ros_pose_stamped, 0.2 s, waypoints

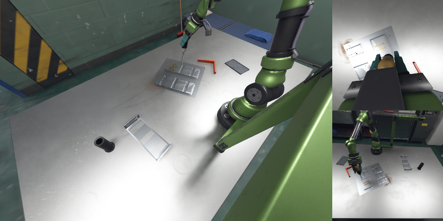R 489 -97 180, 40 10 -91, 28 -96 2, 37. Camera 31 455 531, 39 -35 -85, -66 -75 0
pose: {position: {x: 0.4890, y: -0.0966, z: 0.1800}, orientation: {x: -0.967, y: -0.139, z: -0.212, w: 0.021}}
gripper: {position: 0.0374}

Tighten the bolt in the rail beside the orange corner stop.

pose: {position: {x: 0.4479, y: -0.1150, z: 0.1790}, orientation: {x: -0.964, y: -0.168, z: -0.205, w: 0.028}}
gripper: {position: 0.0275}
